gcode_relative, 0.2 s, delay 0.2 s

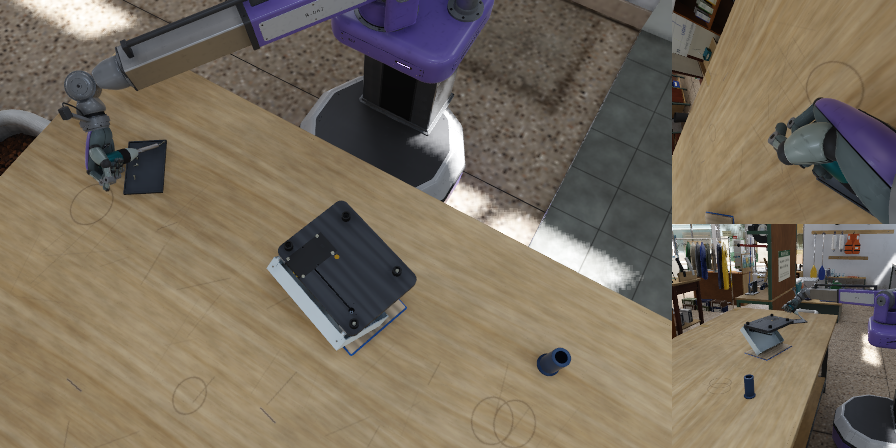R 768 -280 103, 21 96 -18, 63 -28 -72, 0, tips 34 65 102, 18 32 74, 6 29 74, -9 26 68, -19 28 69. Base. Camera 1023 477 1300, -33 -22 -92, -53 85 -2

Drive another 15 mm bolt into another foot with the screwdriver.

G91 G1 X6.9 Y-7.1 Z-17.9 A-0.9 B5.6 C-2.6 S0.0
